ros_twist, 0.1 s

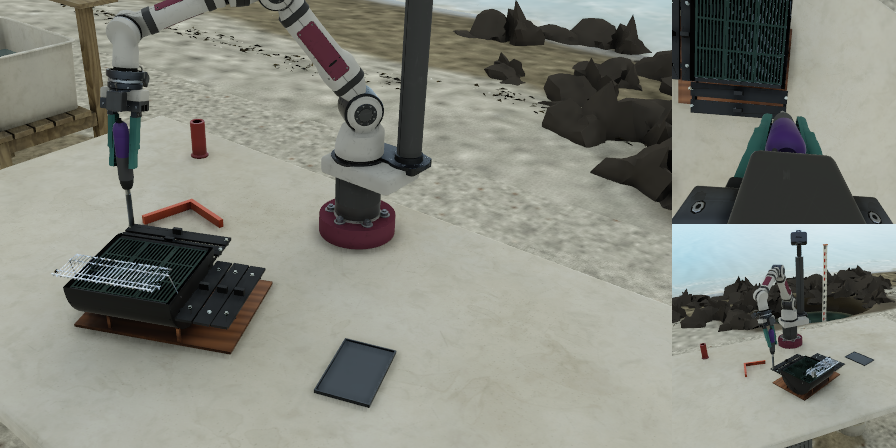R 415 -249 236, 24 10 -96, 43 -90 1, 29. Camera 1178 902 839, -68 -55 -49, -64 77 1

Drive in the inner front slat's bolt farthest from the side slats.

twist: {linear: {x: -0.002, y: -0.007, z: 0.000}, angular: {x: 0.00, y: 0.00, z: 0.00}}
gripper: {position: 0.000}
